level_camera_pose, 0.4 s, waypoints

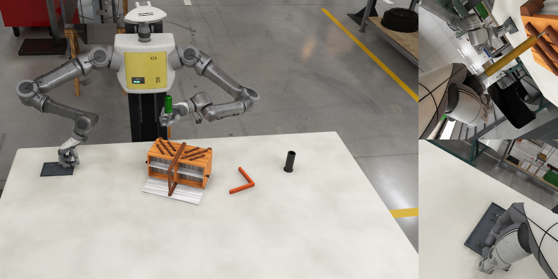R -600 1311 1482, 13 98 -18, -97 9 -21, 0, tips 18 41 122, 19 61 123, 7 47 77, -11 44 69. L -150 1038 1460, -30 5 -95, 95 -5 -31, 0, tips 22 -64 115, 22 -41 73, 6 -39 73, -10 -36 67. Base. Camera 1333, 3 60 80, 100 -5 0
R350828620513598482403509479000t500500500i500500500m500500500r500500500 L462760615470505405595495469000t500500500i500500500m500500500r500500500 B500500500

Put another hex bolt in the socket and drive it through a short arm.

R348831618513597482403509479000t500499501i500501501m500500502r500500503 L462761613470506405595495469000t502493494i501492487m501491488r499489491
